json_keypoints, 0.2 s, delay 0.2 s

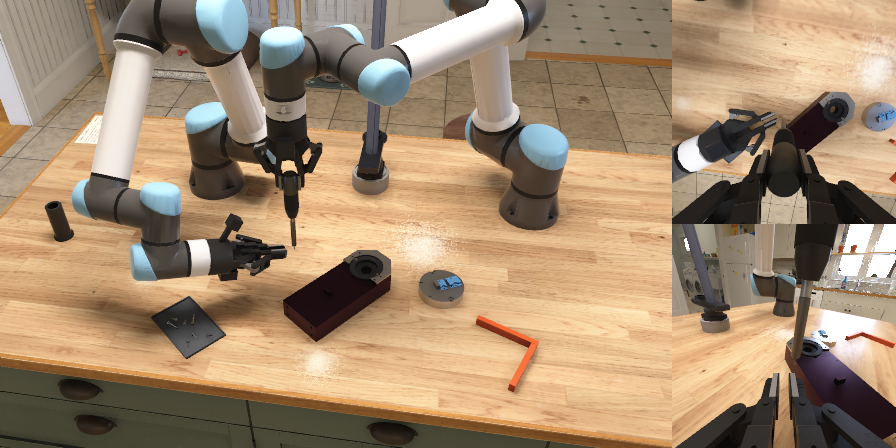R 428 -161 109, -51 83 -24, 84 54 9, 10. L 414 -119 300, 0 0 -100, -15 99 0, 30. Camera 1408 142 1025, -76 -13 -64, -16 99 -1
{"right": {"points": [489.0, -260.4, 138.1, 415.3, -169.4, 107.9, 440.4, -153.2, 110.6]}, "left": {"points": [414.0, -118.3, 419.8, 410.0, -93.9, 299.8, 417.7, -143.3, 299.9]}}

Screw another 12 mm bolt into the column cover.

{"right": {"points": [546.2, -285.1, 162.5, 480.8, -218.9, 85.3, 495.8, -196.2, 97.9]}, "left": {"points": [475.7, -104.2, 378.3, 479.2, -95.0, 258.3, 471.1, -113.3, 258.3]}}
